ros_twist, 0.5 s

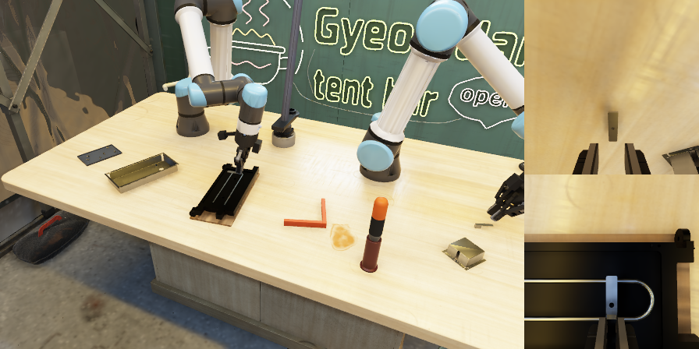R 374 -9 86, 3 -20 -98, -99 -16 0, 7. L 246 798 66, 17 -48 -86, 94 34 0, 22. Camera 1407 564 811, -76 -36 -54, -43 90 0

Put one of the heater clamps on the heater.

right_twist: {linear: {x: 0.000, y: 0.001, z: -0.030}, angular: {x: 0.00, y: 0.00, z: 0.00}}
right_gripper: {position: 0.000}
left_twist: {linear: {x: 0.000, y: 0.000, z: 0.000}, angular: {x: 0.00, y: 0.00, z: 0.00}}
left_gripper: {position: 0.022}
